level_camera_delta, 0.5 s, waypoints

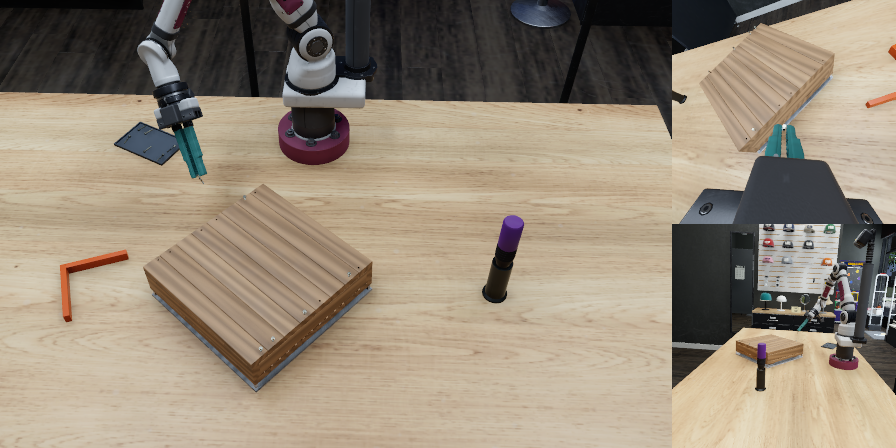R -285 926 982, 29 74 -61, -93 37 1, 6. Camera 1080, -1 74 67, 100 1 0

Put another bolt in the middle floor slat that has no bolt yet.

R525509445485439531494
